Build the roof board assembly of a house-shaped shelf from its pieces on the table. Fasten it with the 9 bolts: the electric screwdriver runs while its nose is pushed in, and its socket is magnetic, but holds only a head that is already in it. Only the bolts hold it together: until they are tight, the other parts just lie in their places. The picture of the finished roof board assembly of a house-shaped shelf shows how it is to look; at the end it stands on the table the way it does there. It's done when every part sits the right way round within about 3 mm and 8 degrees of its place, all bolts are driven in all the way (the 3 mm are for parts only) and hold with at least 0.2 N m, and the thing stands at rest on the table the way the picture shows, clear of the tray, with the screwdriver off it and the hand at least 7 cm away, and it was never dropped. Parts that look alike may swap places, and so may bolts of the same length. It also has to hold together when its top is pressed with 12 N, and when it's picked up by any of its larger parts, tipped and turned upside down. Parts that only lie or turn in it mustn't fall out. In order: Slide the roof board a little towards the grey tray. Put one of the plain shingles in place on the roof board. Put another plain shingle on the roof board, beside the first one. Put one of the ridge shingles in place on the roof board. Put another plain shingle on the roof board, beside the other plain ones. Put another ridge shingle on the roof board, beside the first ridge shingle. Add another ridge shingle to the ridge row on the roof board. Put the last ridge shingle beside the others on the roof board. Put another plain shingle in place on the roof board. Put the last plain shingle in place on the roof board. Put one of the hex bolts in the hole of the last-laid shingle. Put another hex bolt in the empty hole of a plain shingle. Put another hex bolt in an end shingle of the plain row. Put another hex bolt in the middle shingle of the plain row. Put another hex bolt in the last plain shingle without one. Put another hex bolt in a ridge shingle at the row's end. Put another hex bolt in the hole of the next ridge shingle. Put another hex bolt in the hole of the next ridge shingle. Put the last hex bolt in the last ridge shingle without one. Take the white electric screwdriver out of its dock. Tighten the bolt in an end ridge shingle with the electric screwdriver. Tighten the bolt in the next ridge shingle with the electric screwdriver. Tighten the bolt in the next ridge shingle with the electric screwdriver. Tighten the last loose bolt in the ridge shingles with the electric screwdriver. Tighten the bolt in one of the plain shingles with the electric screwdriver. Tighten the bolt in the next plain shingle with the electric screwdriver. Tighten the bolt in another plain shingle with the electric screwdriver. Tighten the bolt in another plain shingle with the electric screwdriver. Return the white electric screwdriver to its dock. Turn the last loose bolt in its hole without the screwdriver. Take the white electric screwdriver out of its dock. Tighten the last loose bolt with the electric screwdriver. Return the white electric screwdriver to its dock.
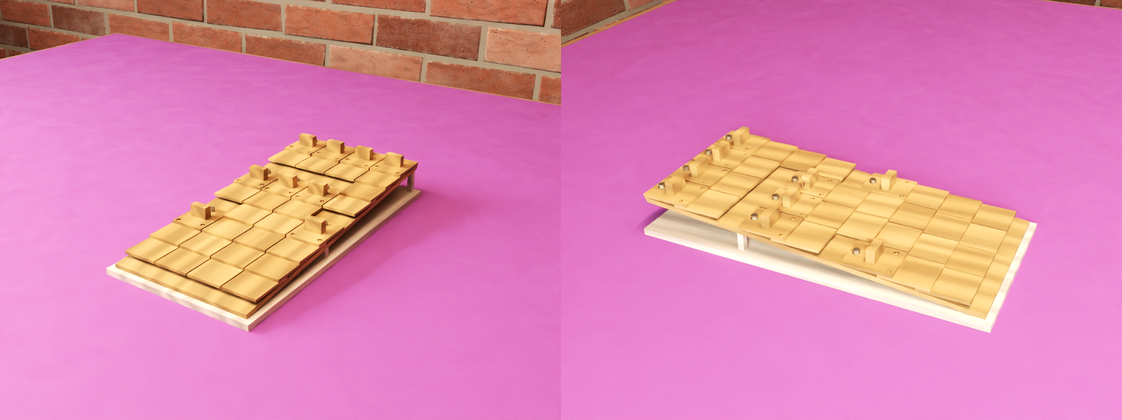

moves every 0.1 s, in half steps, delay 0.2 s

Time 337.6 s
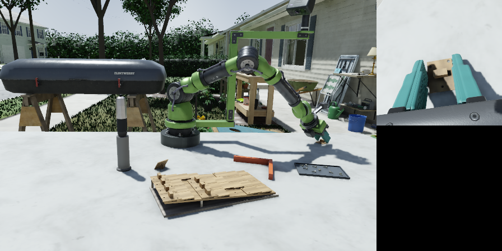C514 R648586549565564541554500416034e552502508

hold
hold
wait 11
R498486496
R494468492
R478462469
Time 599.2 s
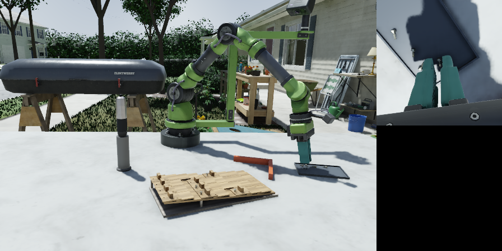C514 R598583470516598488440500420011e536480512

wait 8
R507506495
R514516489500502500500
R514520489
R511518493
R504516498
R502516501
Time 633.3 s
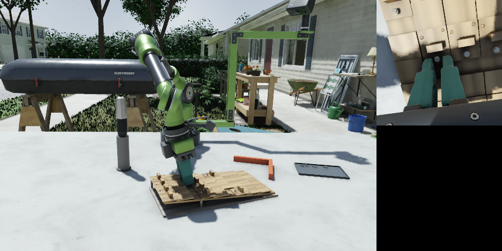C514 R501582426519598507535500406012e465489486

hold
hold
hold
hold
hold
hold
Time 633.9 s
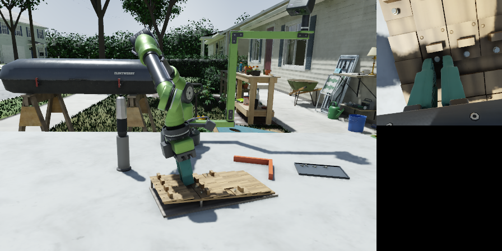C514 R501582426519598507535500406012e465489486

hold
hold
hold
hold
hold
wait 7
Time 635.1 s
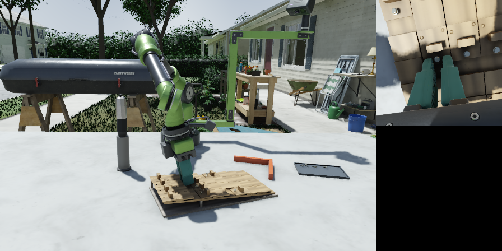C514 R501582426519598507535500406012e465489486

hold
hold
hold
hold
hold
hold
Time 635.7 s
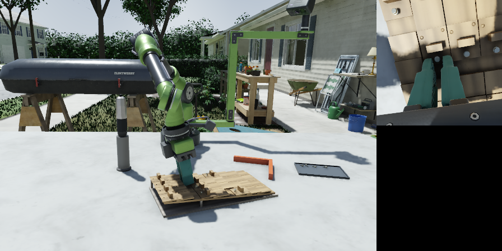C514 R501582426519598507535500406012e465489486

hold
hold
hold
hold
hold
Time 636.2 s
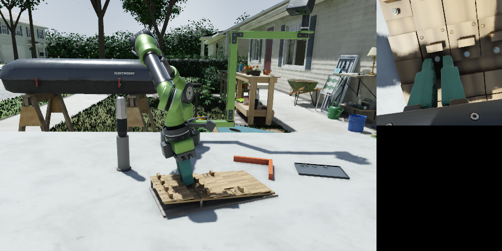C514 R501582426519598507535500406012e465489486

hold
hold
hold
hold
hold
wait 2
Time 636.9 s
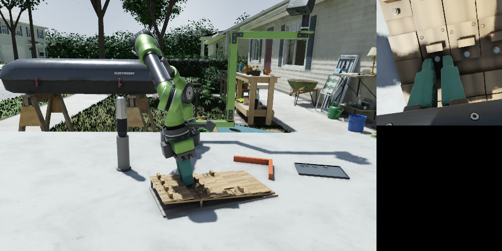C514 R501582426519598507535500406012e465489486

hold
hold
hold
hold
hold
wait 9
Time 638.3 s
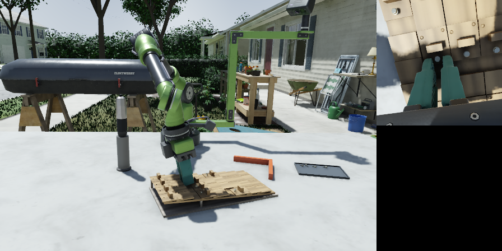C514 R501582426519598507535500406012e465489486

hold
hold
hold
hold
hold
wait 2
